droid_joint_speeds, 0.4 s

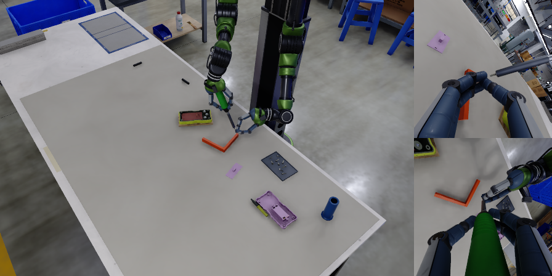R joints -46 29 65 -16 -83 -93, 476 232 985, -20 37 -91, -76 53 38, 19, tips 0 -18 144, 12 17 145, -12 19 146. L joints 48 -5 46 102 -94 -3, 432 289 854, 94 -13 -31, 12 -74 67, 0, tips 0 2 144, 12 -1 145, -12 -4 146. Torso joints 796. Base. Camera 1236 1101 1995, -42 -55 -73, -80 61 0

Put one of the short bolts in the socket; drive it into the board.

[0.01, -0.01, 0.03, 0.00, -0.02, -0.02, 0.96, 0.000, 0.000, 0.000, 0.000, 0.000, 0.000, 0.000, 0.000, 0.000, -0.01, 0.00, 0.00, 0.01, 0.01, 0.00, 1.00, 0.000, 0.000, 0.000, 0.000, 0.000, 0.000, 0.000, 0.000, 0.000, 0.000, 0.000, 0.000, 0.000]
